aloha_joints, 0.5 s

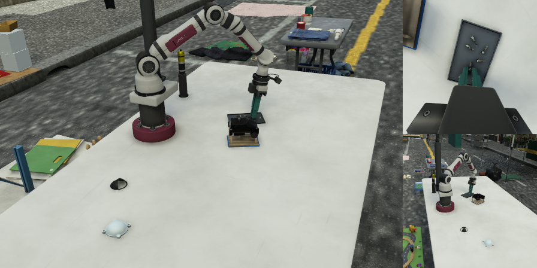R joints -38 52 87 -16 60 162, 331 258 781, -13 -11 -98, -64 77 0, 8. Camera 815 -1242 1535, -39 79 -47, 91 42 -4
[-0.665, 0.908, 1.513, -0.287, 1.045, 2.835, 0.10]

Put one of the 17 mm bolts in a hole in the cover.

[-0.479, 0.809, 1.495, -0.220, 1.373, 2.275, 0.00]
